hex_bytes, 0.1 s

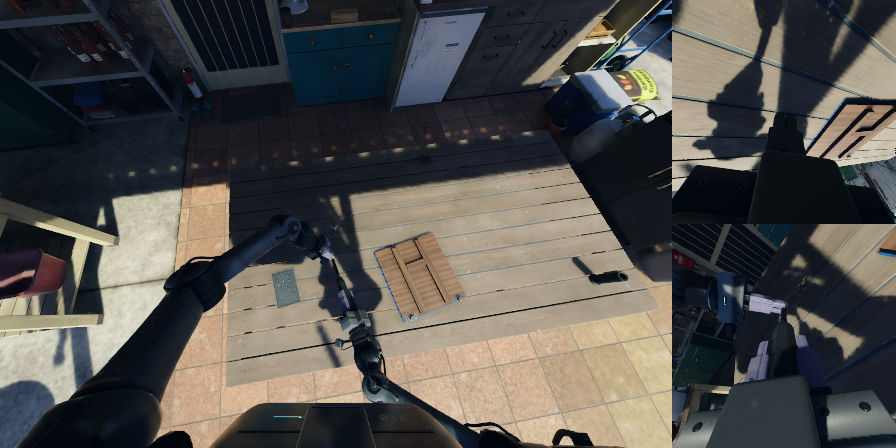R 34 851 54, -30 35 89, 75 66 -1, 29. L -23 904 214, 44 89 -10, 83 -37 43, 1. Base. Head 0 69. Camera 1002, 0 93 36, 100 0 0

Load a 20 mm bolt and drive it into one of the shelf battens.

800800800800800800FFF800800800800800800FFF800800800800800
